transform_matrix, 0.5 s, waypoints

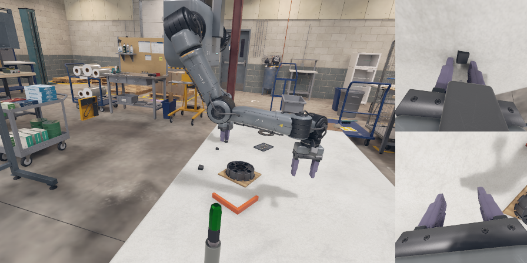R 550 -175 115, 0 0 -100, -97 -24 0, 60. L 114 279 17, 0 0 -100, -51 -86 0, 30. Base. Camera 423 -1037 549, -34 88 -34, 93 37 4
right matrix: 0.241 -0.971 0.002 0.550 -0.971 -0.241 0.000 -0.175 0.000 -0.002 -1.000 0.115; gripper: 0.060
left matrix: 0.860 -0.511 -0.004 0.114 -0.511 -0.860 0.002 0.279 -0.004 0.000 -1.000 0.017; gripper: 0.030
base: 0.000 0.000 0.000

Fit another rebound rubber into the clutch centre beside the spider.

right matrix: 0.240 -0.971 0.003 0.550 -0.971 -0.240 0.001 -0.175 0.000 -0.003 -1.000 0.115
left matrix: 0.860 -0.511 -0.003 0.114 -0.511 -0.860 0.001 0.278 -0.003 0.000 -1.000 0.012
